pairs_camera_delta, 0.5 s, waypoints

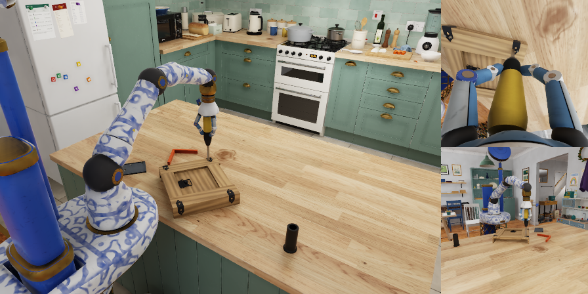R -51 -67 1472, 1 88 47, 100 -2 2, 29, tips 0 -30 146, 18 8 145, -17 8 145. Base. Camera 868, 0 -87 -49

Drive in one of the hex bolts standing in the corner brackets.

position x=-2 y=+3 z=+4 rotation rx=+0.3 ry=-0.3 rz=+0.4 grip=-14 thumb thumb_x=+0 thumb_y=+34 thumb_z=-18 index index_x=-26 index_y=-23 index_z=-22 middle middle_x=+27 middle_y=-25 middle_z=-25 | base forward=+0 left=+0 turn_left=+0.0
